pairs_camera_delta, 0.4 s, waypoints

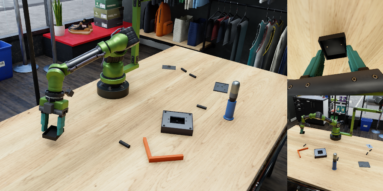R -348 130 1112, -14 96 25, 96 20 -20, 55. Camera 732, 5 -88 -48

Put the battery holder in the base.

position x=+145 y=-4 z=+12 rotation rx=+2.2 ry=-21.4 rz=-10.5 grip=-10
